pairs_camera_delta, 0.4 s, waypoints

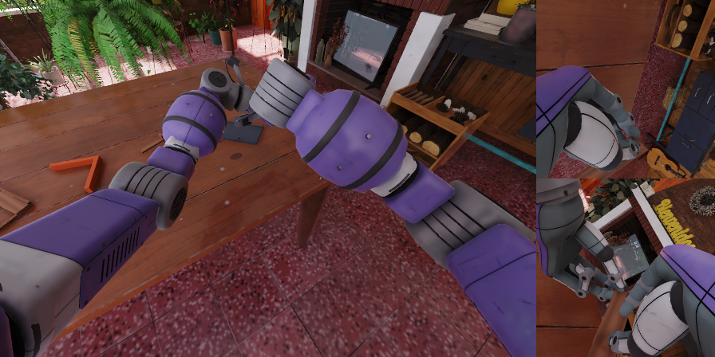R 82 -144 496, 38 34 86, 4 -94 35, 10, tips 15 29 124, 15 64 125, 6 44 75, -10 40 66. L 87 -192 555, 97 0 -23, -22 -30 -93, 0, tips 17 -43 123, 24 -57 125, 6 -57 125, -10 -43 56. Base. Head 13 50. Camera 474, 0 -64 -77

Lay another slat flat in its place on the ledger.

R: position x=-1 y=-1 z=+3 rotation rx=-0.2 ry=+1.5 rz=-0.5 grip=+1 thumb thumb_x=+0 thumb_y=+0 thumb_z=+0 index index_x=+0 index_y=+1 index_z=+0 middle middle_x=+0 middle_y=+0 middle_z=+0 ring ring_x=+0 ring_y=+0 ring_z=+0 | L: position x=+0 y=-10 z=+14 rotation rx=-0.1 ry=-0.2 rz=-0.1 thumb thumb_x=+2 thumb_y=-11 thumb_z=-4 index index_x=-2 index_y=+7 index_z=-2 middle middle_x=+0 middle_y=+4 middle_z=-2 ring ring_x=+0 ring_y=+0 ring_z=+0 | base forward=+0 left=+0 turn_left=+0.0 | head pan=-0.2 tilt=+0.0
